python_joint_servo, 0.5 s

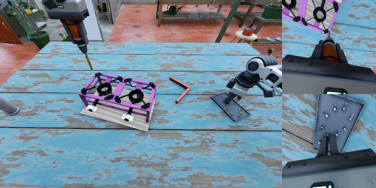R joints 41 58 -43 80 66 -89 -35, 458 -430 15, 0 -1 -100, -72 69 0, 7. L joints 96 33 -74 67 87 -109 29, 544 227 273, 1 -1 -100, 11 99 -1, 34. Torso joints 360. Base. Head 0 50. Camera 117 0 469, 64 0 -77, 0 -100 0
right.servo_j([0.721, 1.016, -0.742, 1.390, 1.158, -1.550, -0.614])
right.gripper.move(0.007)
left.servo_j([1.674, 0.573, -1.293, 1.178, 1.524, -1.908, 0.500])
left.gripper.move(0.034)
torso.move(0.360)
base.move(0.000, 0.000, 0.000)
head.move(-0.001, 0.871)

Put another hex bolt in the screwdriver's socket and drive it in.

right.servo_j([0.719, 1.015, -0.743, 1.389, 1.158, -1.548, -0.615])
right.gripper.move(0.000)
left.servo_j([1.676, 0.569, -1.293, 1.169, 1.525, -1.913, 0.497])
left.gripper.move(0.024)
